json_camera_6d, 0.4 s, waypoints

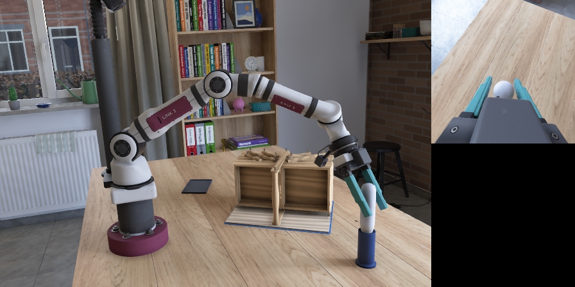R 366 148 878, 36 90 -24, -82 18 -55, 50. Camera 523, -6 -97 -23
{"arm": {"position": [0.366, 0.148, 0.878], "rotation": [0.447, -0.396, -0.802, -0.819, 0.180, -0.545], "gripper": 0.050}}

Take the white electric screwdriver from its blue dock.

{"arm": {"position": [0.368, 0.174, 0.885], "rotation": [0.447, -0.396, -0.802, -0.818, 0.182, -0.546], "gripper": 0.050}}
